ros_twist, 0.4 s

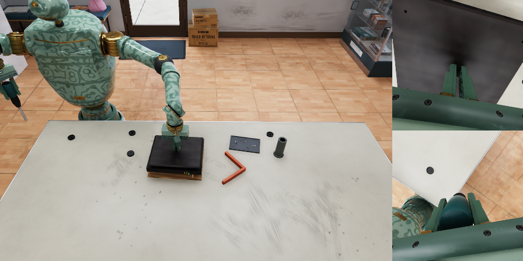R 419 -152 283, 17 18 -97, 73 -68 0, 37. L 551 562 92, 0 0 -100, -6 -100 0, 7. Base. Camera 1413 657 991, -74 -1 -68, -1 100 0

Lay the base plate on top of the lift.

right_twist: {linear: {x: 0.000, y: 0.000, z: 0.000}, angular: {x: 0.00, y: 0.00, z: 0.00}}
right_gripper: {position: 0.000}
left_twist: {linear: {x: 0.002, y: -0.003, z: -0.013}, angular: {x: 0.00, y: 0.00, z: 0.00}}
left_gripper: {position: 0.000}
cmd_vel: {linear: {x: 0.000, y: 0.000}, angular: {z: 0.000}}
